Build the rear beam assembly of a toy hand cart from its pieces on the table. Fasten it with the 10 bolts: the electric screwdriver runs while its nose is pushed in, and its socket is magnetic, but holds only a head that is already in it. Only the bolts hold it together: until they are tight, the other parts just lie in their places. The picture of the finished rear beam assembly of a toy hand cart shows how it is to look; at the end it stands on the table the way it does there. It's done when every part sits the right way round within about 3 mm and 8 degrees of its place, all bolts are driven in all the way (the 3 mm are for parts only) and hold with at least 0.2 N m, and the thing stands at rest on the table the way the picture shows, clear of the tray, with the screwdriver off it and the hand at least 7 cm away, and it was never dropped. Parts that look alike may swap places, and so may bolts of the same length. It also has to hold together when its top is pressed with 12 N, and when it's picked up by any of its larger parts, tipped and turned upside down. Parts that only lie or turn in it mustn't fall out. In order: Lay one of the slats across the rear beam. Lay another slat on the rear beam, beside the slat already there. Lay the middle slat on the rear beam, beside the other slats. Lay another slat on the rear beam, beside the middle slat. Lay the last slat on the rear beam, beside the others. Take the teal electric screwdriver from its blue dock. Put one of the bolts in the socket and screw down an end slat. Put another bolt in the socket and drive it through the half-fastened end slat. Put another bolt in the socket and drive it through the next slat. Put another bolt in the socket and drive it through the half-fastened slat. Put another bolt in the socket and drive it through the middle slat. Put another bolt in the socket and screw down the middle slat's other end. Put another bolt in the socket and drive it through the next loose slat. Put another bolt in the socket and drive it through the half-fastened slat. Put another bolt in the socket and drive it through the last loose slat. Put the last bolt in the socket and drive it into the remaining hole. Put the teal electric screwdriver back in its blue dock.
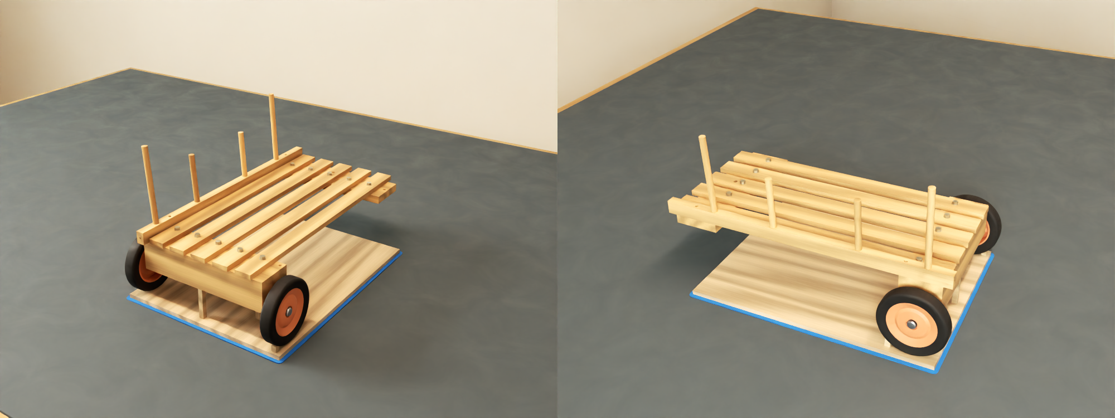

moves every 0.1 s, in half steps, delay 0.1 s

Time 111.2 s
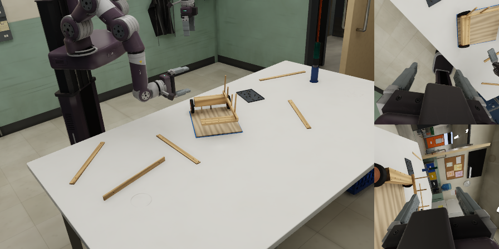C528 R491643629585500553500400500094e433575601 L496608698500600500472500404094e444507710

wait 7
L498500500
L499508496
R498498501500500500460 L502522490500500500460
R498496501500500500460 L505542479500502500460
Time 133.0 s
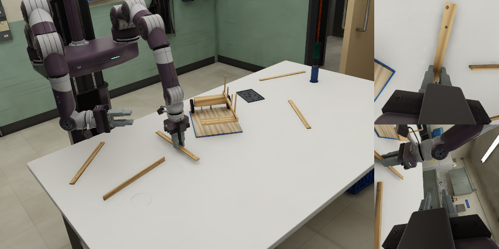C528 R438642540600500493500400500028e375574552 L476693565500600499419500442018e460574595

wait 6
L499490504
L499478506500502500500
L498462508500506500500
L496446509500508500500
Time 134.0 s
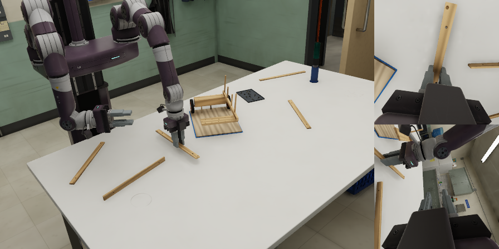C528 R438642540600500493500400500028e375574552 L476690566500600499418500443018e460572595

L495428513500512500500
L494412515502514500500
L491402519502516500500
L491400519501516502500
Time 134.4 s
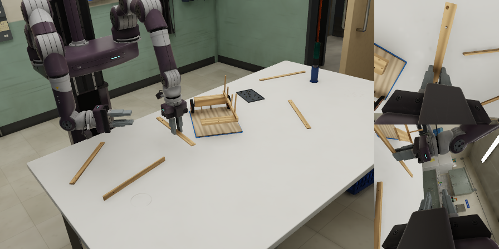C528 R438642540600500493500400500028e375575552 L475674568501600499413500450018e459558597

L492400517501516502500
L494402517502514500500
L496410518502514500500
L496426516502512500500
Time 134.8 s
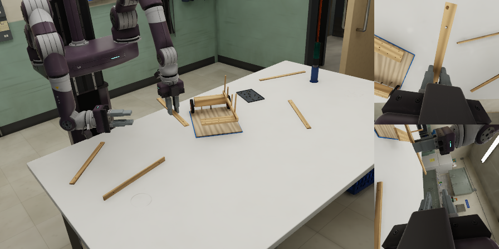C528 R438642540600500493500400500028e375575552 L474654572500600499408500460018e456539604

L497444512502508500500
L498462508500506500500
L499478506
hold
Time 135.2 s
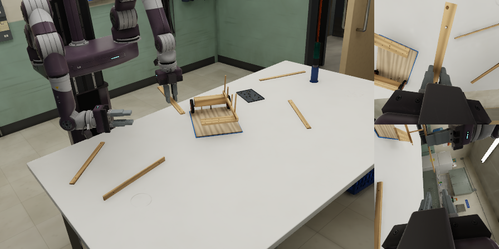C528 R438642540600500493500400500028e375575552 L473643574500600499406500466018e453530609

hold
hold
L500498502
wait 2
B500508500
B500522501
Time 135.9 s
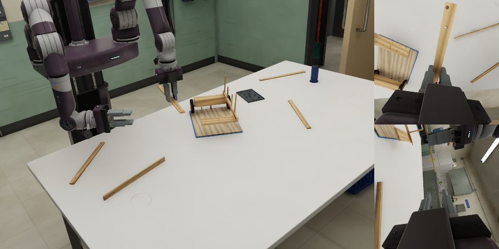C528 R438642540600500493500400500028e375574552 L473643574500600499406500466018e453529609

B500538502
B499549503
B499556503
B499555503
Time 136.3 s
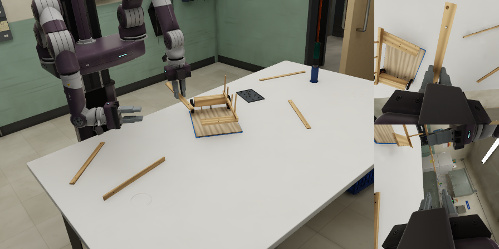C528 R449643549600500494500400500028e387574561 L484643582500600499406500465018e465529618

B500548503
B500535502
B500519501
hold
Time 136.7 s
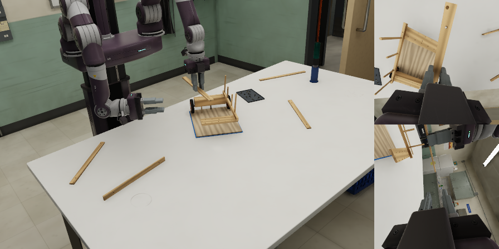C528 R467642563600500494500400500028e403575573 L502643597500600499406499465018e480529631

hold
hold
hold
hold
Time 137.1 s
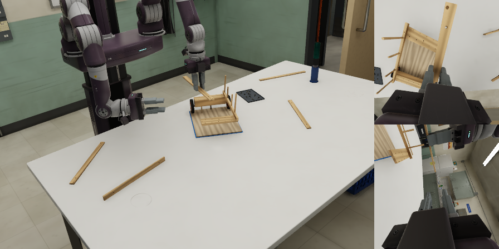C528 R467642562600499494499400500028e404575573 L501643596500600499406500465018e481529632

hold
hold
hold
hold
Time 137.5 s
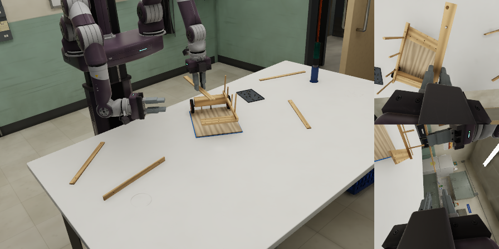C528 R468642563600500494500400500028e404574574 L502643597500600499406500465018e482529632

hold
hold
hold
hold
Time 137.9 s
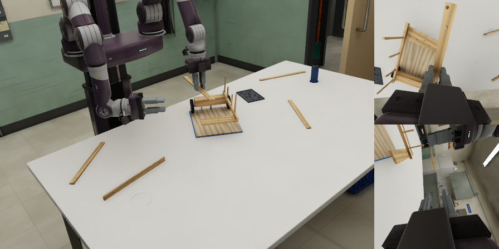C528 R467642563600500494500400500028e404574574 L502643597500600499406500465018e482529632

hold
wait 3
R504498511500498500500
R509498523500494500500
R518498543500488500500
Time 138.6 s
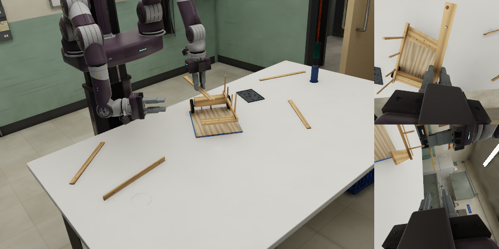C528 R468642564600500495500400500028e405574574 L502643597500600499406500465018e482529632

R527498566500482500500
R535498585500478500500
R541496596500474500500
R541498602500470500500
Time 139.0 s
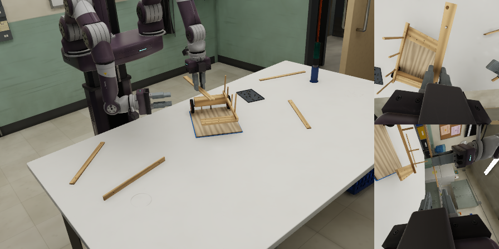C528 R474642578600500509500400500028e410574578 L502643597500600499406500465018e482529632

R540500600500470500500
R535500593500472500500
R532498582498476500500
R524498561498482500500
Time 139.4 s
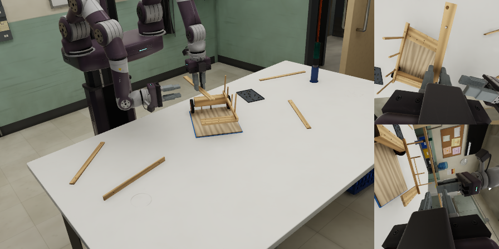C528 R482643598596500528500400500028e420574586 L502643597500600499406500465018e482529632

R517498541500488500500
R507498520
hold
R498498501
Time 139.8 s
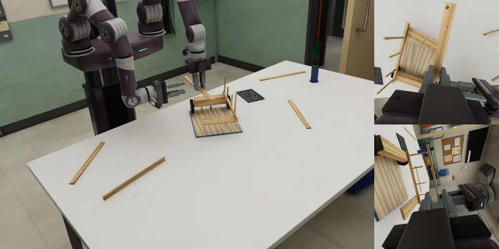C528 R486642606594500535500400500028e424574590 L502643597500600499406500465018e482529632

hold
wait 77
R500498502
R505498503
R513498505
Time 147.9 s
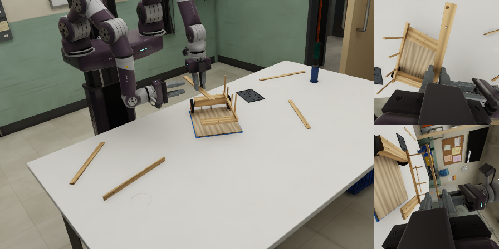C528 R486642606594500535500400500028e424574590 L502643597500600499406500465018e482529632

R522500509
R528500511
R532500514
R532500514
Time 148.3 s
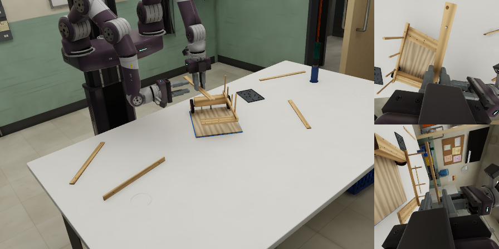C528 R491643607594500535500400500028e427575592 L502643597500600499406500465018e482529632

R530498511
R524498510
R517498508500500500500
R511498507
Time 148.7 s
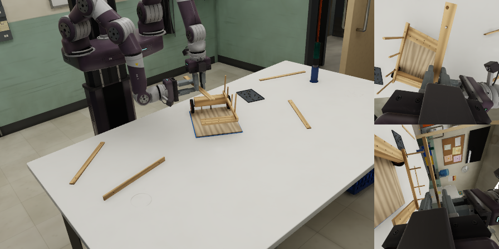C528 R498643610594500535500400500028e430576596 L502643597500600499406500465018e482529632

R505498503
R501498502
hold
hold
R498498501500500500494
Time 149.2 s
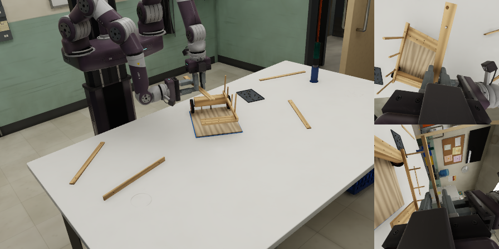C528 R499643610594500535500400500028e431576597 L502643597500600499406500465018e482529632

hold
R498498500500500500494
hold
R500498502500500500494
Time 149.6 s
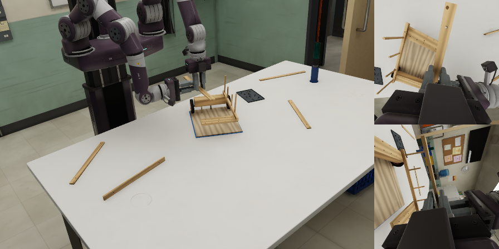C528 R499643610594500535500400500016e431576597 L502643597500600499406500465018e482529632

hold
R498498501498500500497
hold
R498498500500500500497
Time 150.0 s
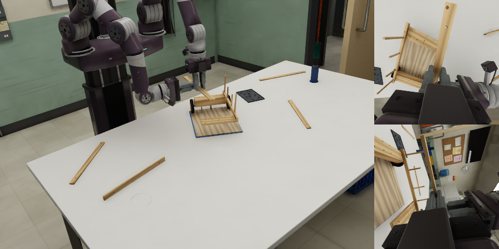C528 R499643610594500535500400500005e431576597 L502643597500600499406500465018e482529632

hold
hold
R498498501500500500504
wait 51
L498498501500502500522
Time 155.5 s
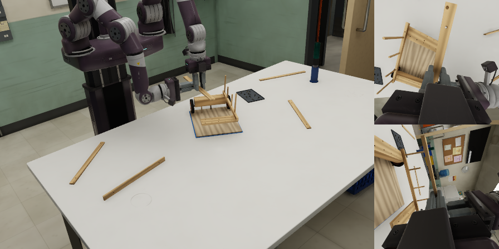C528 R499643610594500535500400500005e431576597 L502643597500600499407500465018e482529632

hold
L498498500500500500500
hold
hold
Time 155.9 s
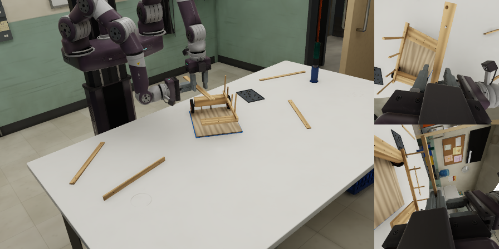C528 R499643610594500535500400500005e431576597 L502643597500600499406500465040e482529632

L498496501
L500494502
L500488502
L503480505
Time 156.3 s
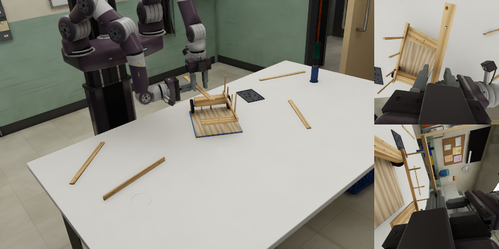C528 R499643610594500535500400500005e431576597 L502642597500600499406500465040e482529632

R494498499 L511470507
R486498497 L524464512
R475498492 L535464517
R464498487 L545466519
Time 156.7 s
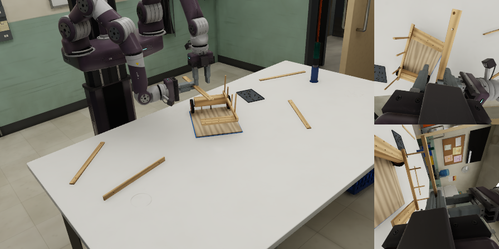C528 R497643609594500535500400500005e430575596 L506636598500600499406499465040e482525635

R454500485504500501500 L549472518
R455500483512500503500 L545480517
R462500487527500508500 L532486512
R473500492544500515500 L519492509
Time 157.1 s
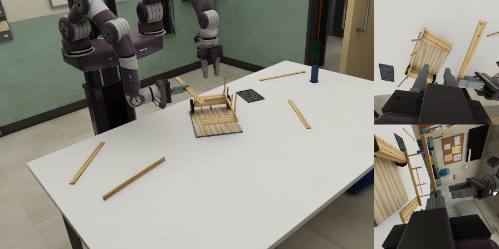C528 R489643606594500535503400494005e426575592 L516631602500600499406499465040e486523639

R484498496559500520500 L507496506
R492498500568500524500
R498496501576500526500
R498498501581500530500
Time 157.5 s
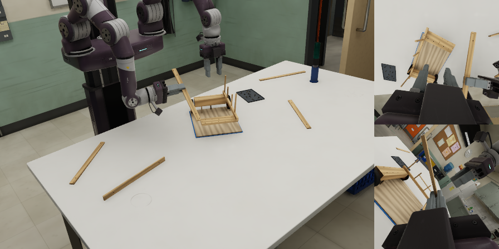C528 R486643605594500535518414452005e425575589 L518631603500600499406499465040e487523640

R498498500583500530500
R500498500583500530500
R500498502583500530500
R497500503583500530500
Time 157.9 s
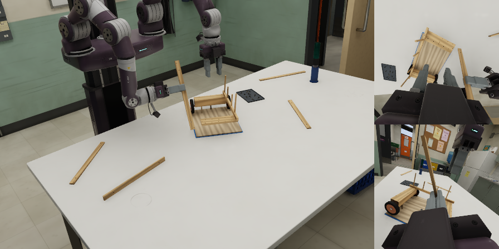C528 R486643605594500535532463413005e427574587 L518631603500600499406500465040e487523640

R498498501583500530500
R498498500581500530500
R498498501578500527500
R498498501578500527500
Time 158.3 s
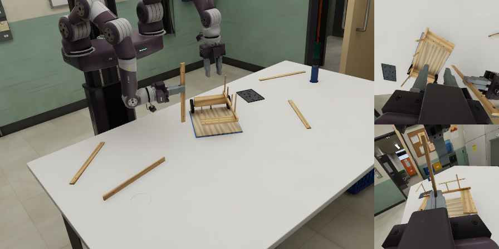C528 R486643605594501535533526409005e429574586 L518631603500600499406500465040e487523640

R498498501579500529500
R498498501583500530500
R500498502583500530500
R502498500582500528500
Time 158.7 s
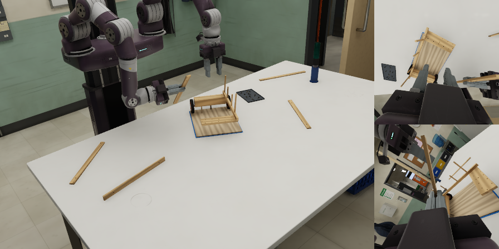C528 R486643605594501535521578441005e430574585 L518631603500600499406500465040e487523640

R504502501578502527500
R514506503567504522500
R531514509551506518500
R548522514534508512500
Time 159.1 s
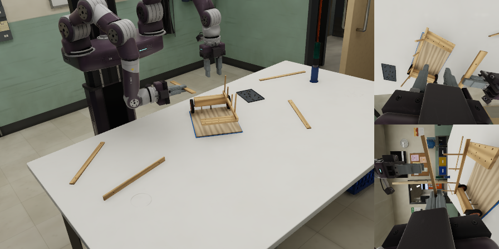C528 R489644606594500534504599489005e432575585 L518631603500600499406500465040e487523640

R564528515515512506500
R574530518504514501500
R581528521500516500500
R587524523500518502500
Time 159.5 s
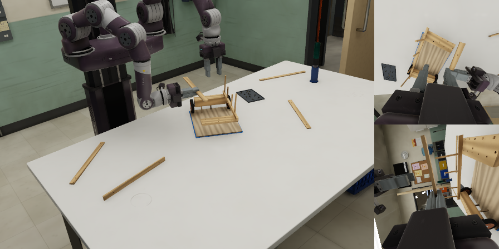C528 R503650609596500527500600501005e440581594 L518631603500600499406500465040e487523640

R588516521500520502500
R582514519498518501500
R568526516498514500500
R553544513498512500500
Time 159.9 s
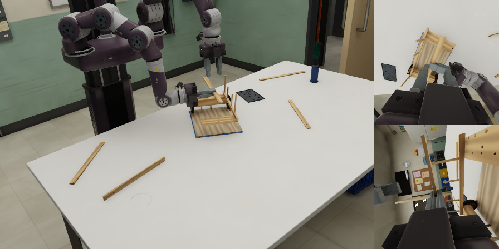C528 R522654613599500515500600500005e446587608 L518631603500600499406500465040e487523640

R531560507
R518564504500504502500
R512556501
R514542501
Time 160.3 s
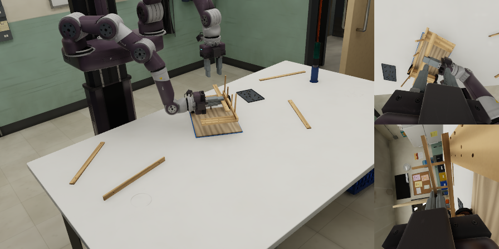C528 R529667615599500511500600501005e446602613 L518631603500600499406500465040e487523640

R514530501498502501500
R513522499
R511516498
R506510499
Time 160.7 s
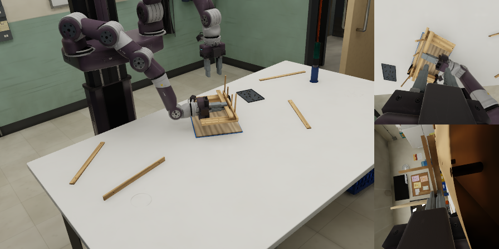C528 R532673615600500510500600500005e443611615 L518631603500600499406500465040e487523640

R504504501
hold
hold
hold
hold
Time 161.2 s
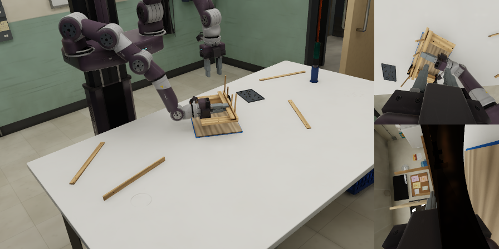C528 R534675615600501510499600500005e442614615 L518631603500600499406500465040e487523640

hold
R498498500
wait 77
R500500500
R500500498
hold
hold
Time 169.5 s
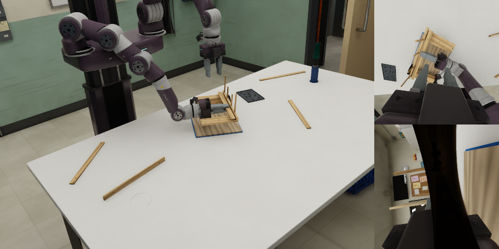C528 R534675615600501510499600500005e441615615 L518631603500600499406500465040e487523640

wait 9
R498498500
hold
hold
hold
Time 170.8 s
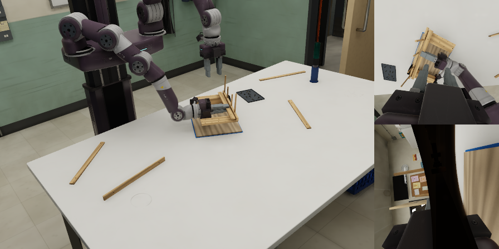C528 R534675614600501510499600500005e441616615 L518631603500600499406500465040e487523640

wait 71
R498496501
L498496500
Re509496498 Le497506503
hold
Re513494497 Le494512507
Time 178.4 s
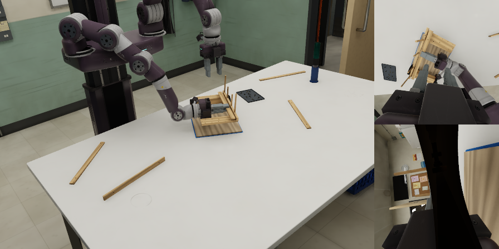C528 R534675614600501510499600500005e442615615 L518631603500600499406500465040e487524641

hold
Re513494497 Le492514508
hold
Re511496496 Le492516508
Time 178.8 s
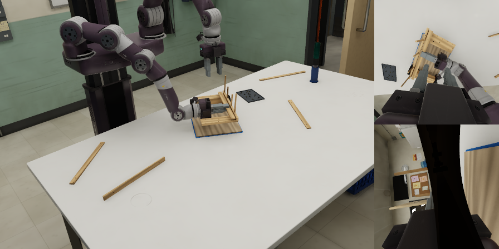C528 R534675614600501510499600500005e444614615 L518631603500600499406500465040e486525642

hold
L496500501e494516507
hold
hold
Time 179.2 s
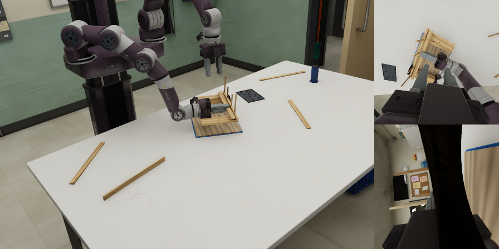C528 R534675614600501510499600500005e446613614 L518631603500600499406500465040e484528644

R498498500 Le498508501
hold
hold
hold
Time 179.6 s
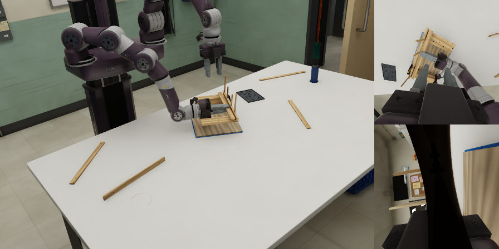C528 R534675614600501510499600500005e447613614 L518631603500600499406500465040e484529645

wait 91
R498498500
R500500498502502500500
R500500498
hold
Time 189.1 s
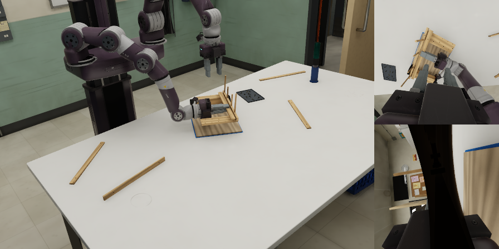C528 R534675614600501509499600500005e447613614 L518631603500600499406499465040e484529645

R498500500
hold
R498500500
hold
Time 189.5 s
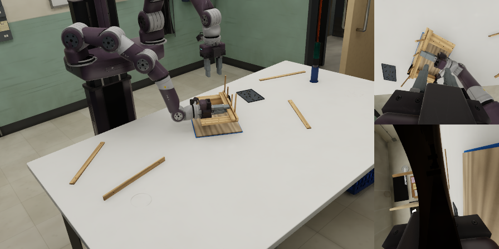C528 R535676614600501509499600500005e447613614 L518631603500600499406499465040e484529645

R496502501
R496502501
hold
R498500500
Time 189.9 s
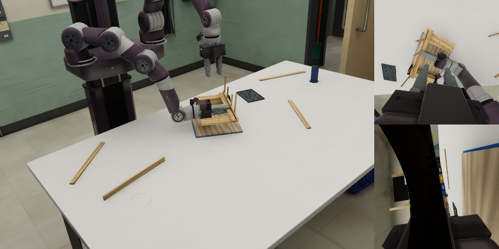C528 R535676614600501509499600500005e447614614 L518631603500600499406499465040e484529645

R498502500
hold
R498502500500500500500
R498504500
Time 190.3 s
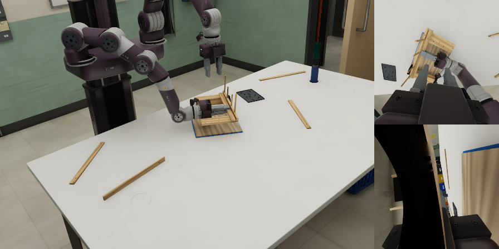C528 R535677614600500509500600500005e446615614 L518631603500600499406500465040e484529644

R498498500
hold
hold
hold
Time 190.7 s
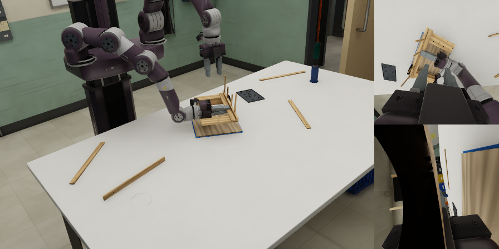C528 R535677614600501509499600500005e446615614 L518631603500600499406499465040e484529644

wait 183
R498498501
R498498501500500500514
R498498501500500500511
hold
